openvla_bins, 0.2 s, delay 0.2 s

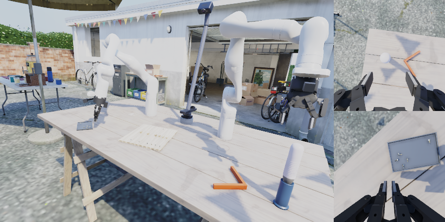R -459 45 1145, -26 95 17, -23 -23 95, 10. L 431 35 588, -22 97 -3, -87 -18 46, 71. Camera 466, 6 -96 -27

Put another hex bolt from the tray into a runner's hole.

109 124 137 130 129 111 30 128 128 128 128 128 128 211
